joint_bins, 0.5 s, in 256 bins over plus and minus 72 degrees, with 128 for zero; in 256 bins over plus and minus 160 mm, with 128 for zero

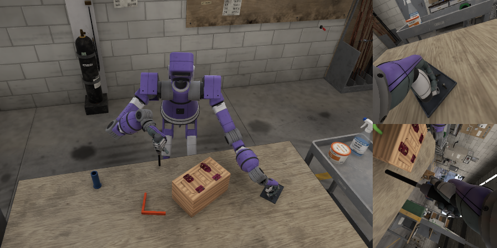R joints 76 39 -28 128 41 -71 -52, 570 -118 378, 93 -16 -33, 15 99 -7, 0, tips 65 96 78, 21 30 73, 6 27 61, -11 24 59. L joints 63 26 2 51 -20 -86 109, 535 551 2, 23 15 -96, 50 -87 -1, 0, tips 18 -40 105, 19 -54 107, 6 -45 64, -10 -43 57. Torso joints 417. Base. Camera 1537 -10 1386, -76 3 -64, 1 100 3

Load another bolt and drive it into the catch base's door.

128 128 128 128 128 128 128 0 128 128 128 128 128 128 128 128 128 128 128 128 122 134 131 162 135 110 105 0 128 126 128 128 129 128 128 128 128 128 128 128 128 128 128 128
